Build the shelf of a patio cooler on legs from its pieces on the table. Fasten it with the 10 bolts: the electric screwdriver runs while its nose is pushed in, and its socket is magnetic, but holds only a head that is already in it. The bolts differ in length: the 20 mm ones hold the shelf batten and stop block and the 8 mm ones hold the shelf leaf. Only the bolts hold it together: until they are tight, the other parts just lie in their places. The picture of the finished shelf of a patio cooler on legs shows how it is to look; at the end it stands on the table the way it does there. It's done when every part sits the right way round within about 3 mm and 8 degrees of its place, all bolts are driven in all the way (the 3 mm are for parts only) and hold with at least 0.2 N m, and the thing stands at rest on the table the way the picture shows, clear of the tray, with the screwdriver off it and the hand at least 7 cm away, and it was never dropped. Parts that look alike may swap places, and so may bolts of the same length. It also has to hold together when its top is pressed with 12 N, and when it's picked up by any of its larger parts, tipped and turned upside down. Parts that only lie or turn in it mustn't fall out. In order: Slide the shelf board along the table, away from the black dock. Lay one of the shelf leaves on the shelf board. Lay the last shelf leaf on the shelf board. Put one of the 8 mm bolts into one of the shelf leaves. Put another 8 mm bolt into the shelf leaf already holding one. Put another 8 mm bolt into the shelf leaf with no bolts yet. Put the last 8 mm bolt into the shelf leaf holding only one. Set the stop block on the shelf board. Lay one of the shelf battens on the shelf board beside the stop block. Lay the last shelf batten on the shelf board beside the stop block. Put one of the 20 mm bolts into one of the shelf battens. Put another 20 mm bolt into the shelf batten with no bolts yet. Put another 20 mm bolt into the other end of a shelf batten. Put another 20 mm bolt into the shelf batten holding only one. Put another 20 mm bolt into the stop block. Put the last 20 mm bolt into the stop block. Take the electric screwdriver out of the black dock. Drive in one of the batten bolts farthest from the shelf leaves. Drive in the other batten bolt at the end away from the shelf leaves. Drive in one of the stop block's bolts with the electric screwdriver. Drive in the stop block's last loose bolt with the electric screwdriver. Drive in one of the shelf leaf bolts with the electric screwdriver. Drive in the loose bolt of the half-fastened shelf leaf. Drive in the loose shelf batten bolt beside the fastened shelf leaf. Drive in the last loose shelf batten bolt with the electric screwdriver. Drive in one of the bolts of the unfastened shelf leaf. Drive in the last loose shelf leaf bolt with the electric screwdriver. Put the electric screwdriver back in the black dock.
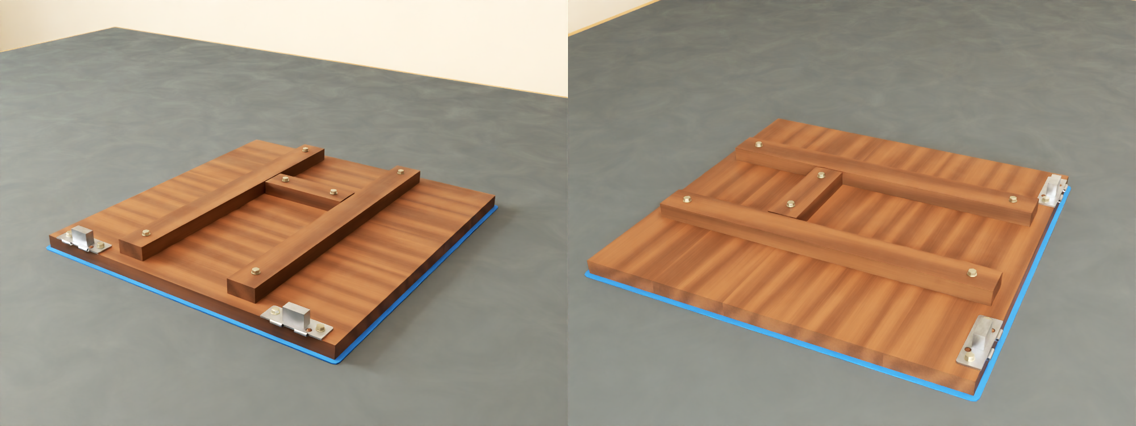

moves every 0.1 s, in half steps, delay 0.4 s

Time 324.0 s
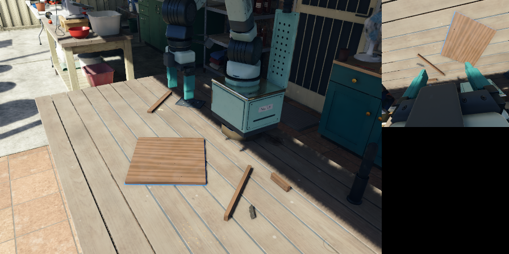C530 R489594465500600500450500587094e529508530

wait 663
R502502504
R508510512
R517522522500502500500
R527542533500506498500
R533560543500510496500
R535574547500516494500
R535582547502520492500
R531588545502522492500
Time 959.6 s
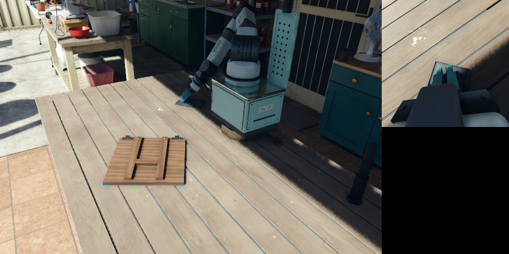C530 R483680639436577497495500600013e565569656

hold
R500500500
hold
hold
hold
hold
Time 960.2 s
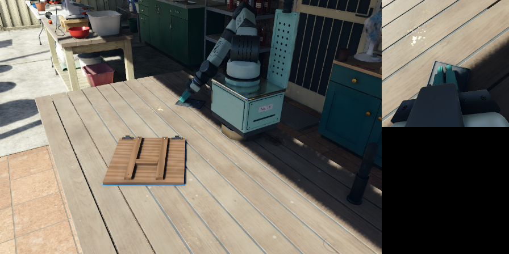C530 R483681639436577497495500600007e565569656

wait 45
R498496500
R498482498
R492468492
R477458475500500498500
R459458455500500494500
R446462437500500490500
R438470425500500486500e367440467
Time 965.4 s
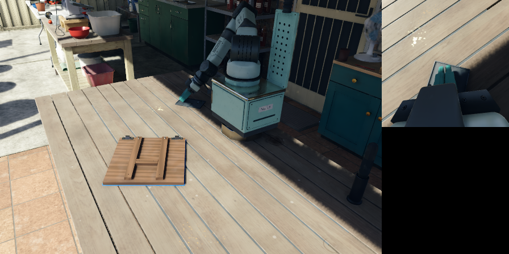C530 R483679639436577497495500600006e565568656

R436482418500500482500
R436490414500500480500
R440490411501500476500
R442490411501500472500
R444488405501500470500
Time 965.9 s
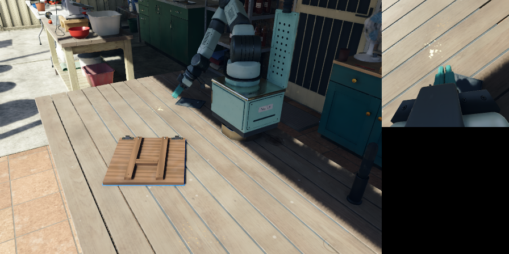C530 R470669624442582497495501600006e535550649

R452488409501500472500
R458490409499500472500
R466492419499500476500
R470492425499500478500
R474492429502500480500
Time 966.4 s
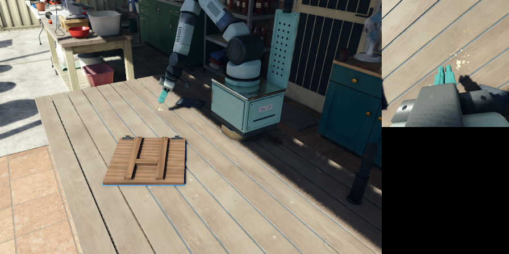C530 R456667604460592497496501600006e504538626

R476492429502500480500
R478494421502500480500
R482496410501500476500
R484496398501500472500
R489498392501500470500
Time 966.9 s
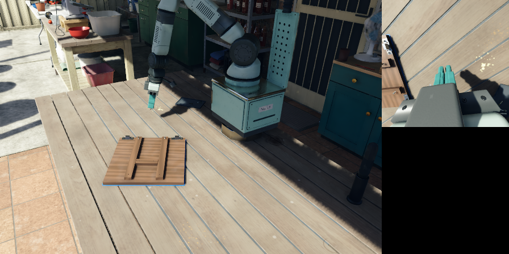C530 R447664581483598497497503600006e483530573

R495498386501500470500
R501498388501500470500
R505498390499500470500
R509500390499500470500
R513500394499502470500
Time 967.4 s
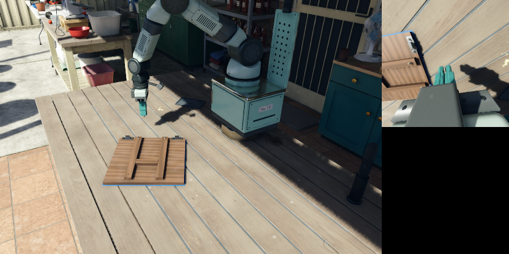C530 R442663559504600498498503600006e482537543

R521500393501502470500
R527500393501500470500
R531500389499500470500
R535500387499502468500
R539504393499502470500
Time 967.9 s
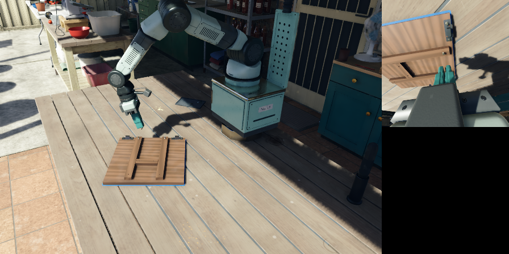C530 R444663527533594498499502600006e482551524

R544506395499500472500
R544508399499500478500
R546508399500500480500
R546514405500502484500e515558466
R542522417500502490500
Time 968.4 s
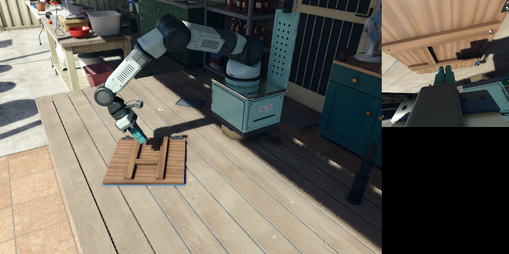C530 R452663501556583499500501600006e481563517

R533532439500500494500
R521534461500500496500
R512530480
R504522492
R500518498
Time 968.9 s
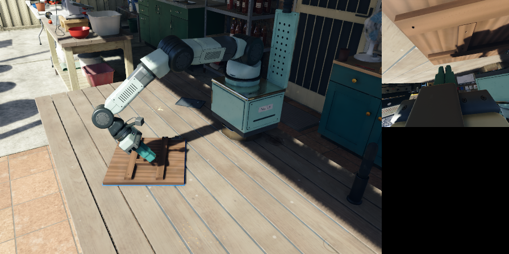C530 R464667474568573499501501600006e484581508

R498512500
R500508500
hold
hold
hold
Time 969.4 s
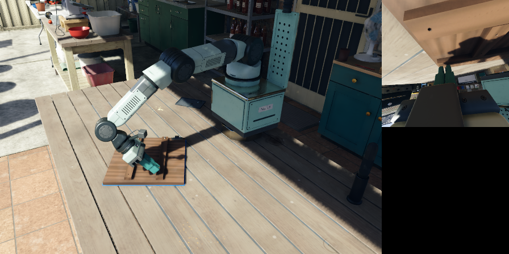C530 R466673470569572499501501600006e484587507

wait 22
R500502500
hold
R500504500
hold
R500502500
hold
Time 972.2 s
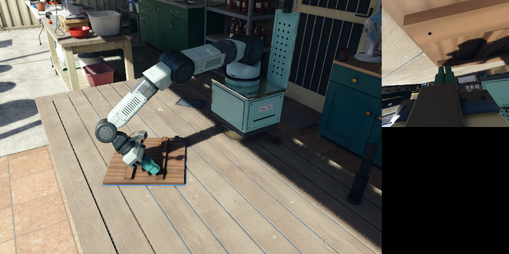C530 R466674470569572499501501600006e484588507

hold
R500502500
hold
R500502500
R500504500
R500506498
R500506498
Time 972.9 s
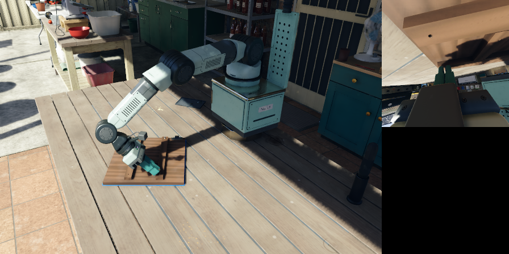C530 R466675470569572499501501600006e484589507

hold
R500500500500500500515
R500500500500500500505
hold
hold
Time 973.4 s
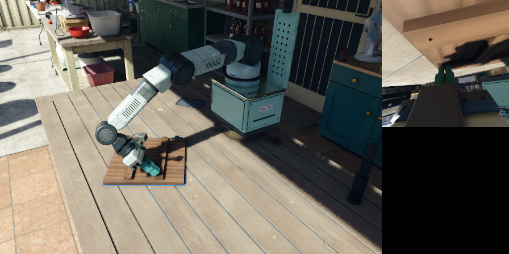C530 R466676470569572499500501600006e484590507

hold
hold
hold
hold
hold
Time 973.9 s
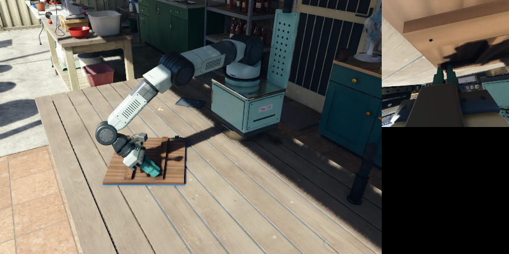C530 R466676470569572499500501600011e484590507

hold
hold
hold
hold
hold
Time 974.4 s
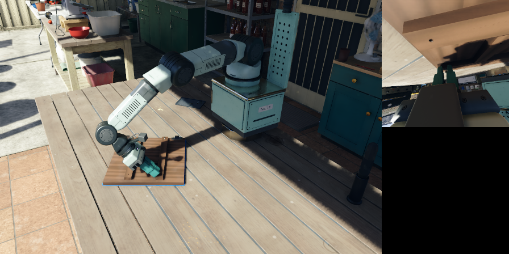C530 R466676470569572499500501600011e484590507

hold
hold
hold
hold
hold
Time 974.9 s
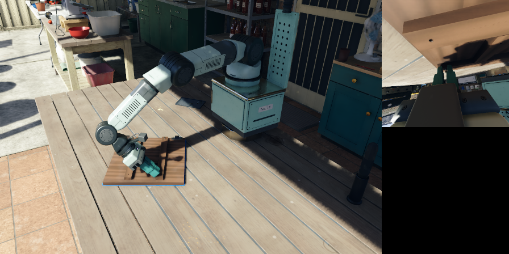C530 R466676470569572499500501600011e484590507

hold
hold
hold
hold
hold
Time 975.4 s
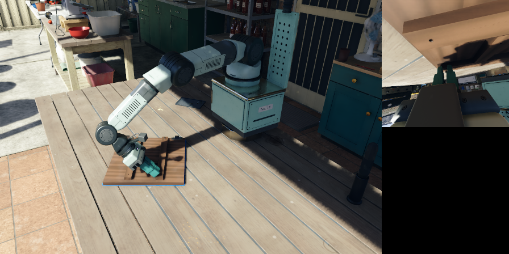C530 R466676470569572499500501600011e484590507

hold
hold
hold
hold
hold
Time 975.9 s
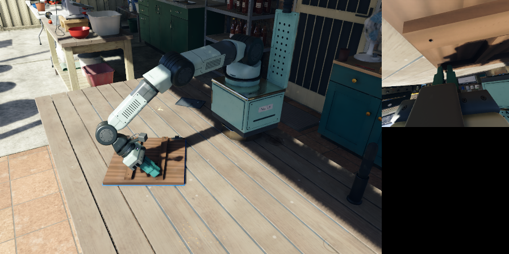C530 R466676470569572499500501600011e484590507

hold
hold
hold
hold
hold
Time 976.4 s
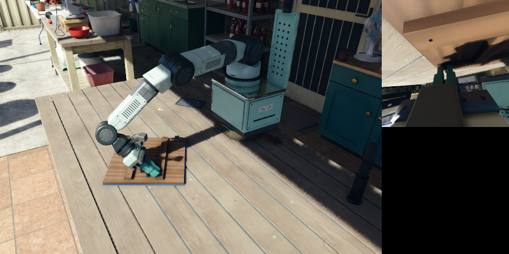C530 R466676470569572499500501600011e484590507

hold
hold
hold
hold
hold
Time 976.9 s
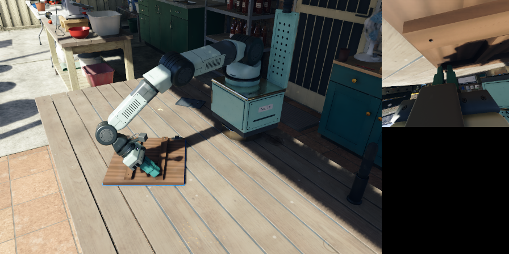C530 R466676470569572499500501600011e484590507

hold
hold
hold
hold
hold
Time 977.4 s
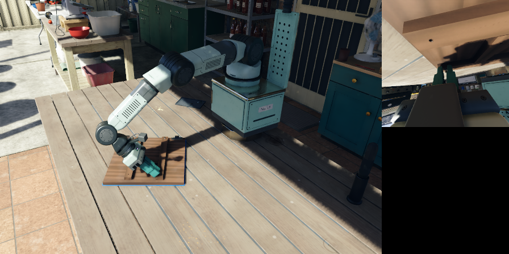C530 R466676470569572499500501600011e484590507

hold
hold
hold
hold
hold
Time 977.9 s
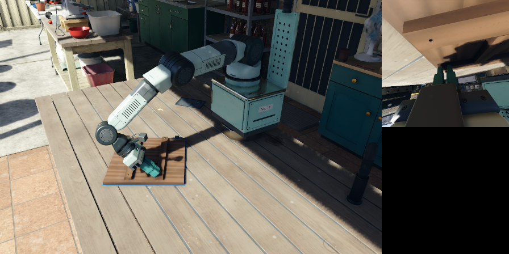C530 R466676470569572499500501600011e484590507

hold
hold
hold
hold
hold
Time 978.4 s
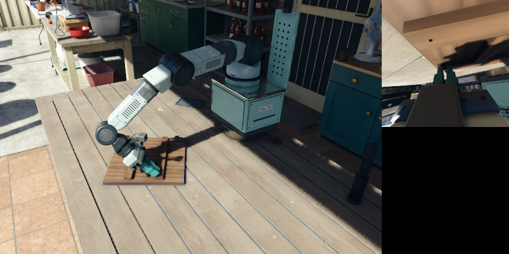C530 R466676470569572499500501600011e484590507

hold
R500498500
R500486502
R500470504500500500513
R499458522500502502500
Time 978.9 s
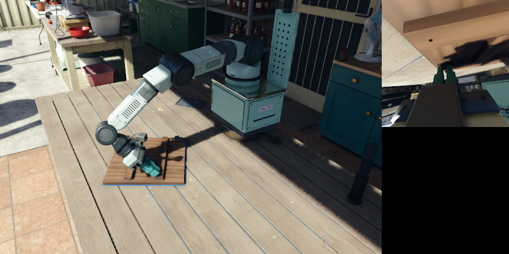C530 R466676470569572499500501600011e484590507

R495456544502504502500
R488462570506508504500
R484474588508512506500
R486484600510516510500
R490492602512520512500e503438522
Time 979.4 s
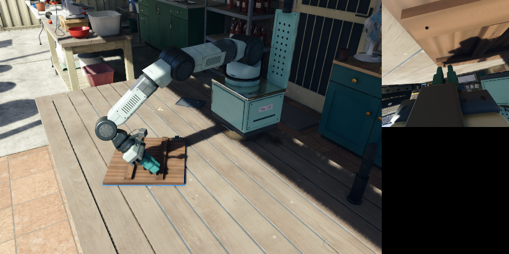C530 R466670474569573499501501600024e484579508

R493496606514524514500
R494498602514528514500
R496496604514532514500
R501496606516534514500
R504498602514534514500
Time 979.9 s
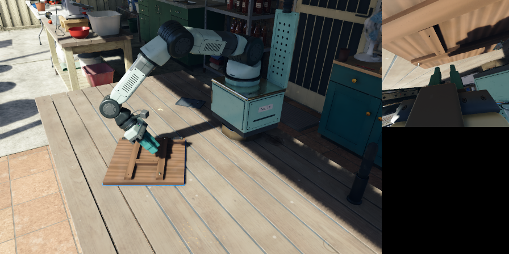C530 R463665498563578496516493598024e484561514

R509500606514536516500e503460530
R510498604512534514500
R513496606510536512500
R513498606510536512500
R515500606508538512500
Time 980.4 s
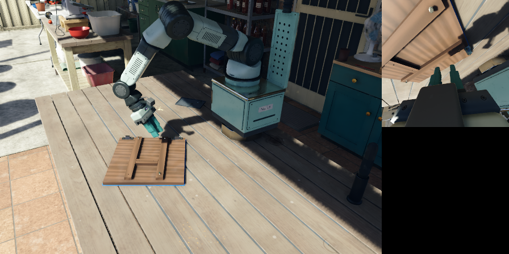C530 R464664525550586489546485588024e484548523

R519502606506538512500
R521502606506538512500
R527504605506538510500e484488566
R528504601504538508500
R532504601502540508500
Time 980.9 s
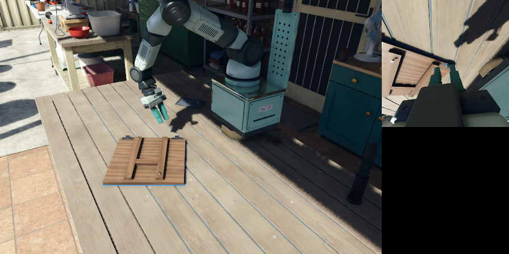C530 R467664550537591483571484569024e482542534

R534504597500538510500
R538504599500540508500
R540504597498540508500
R542506595496540506500e496508598
R546506597496540506500
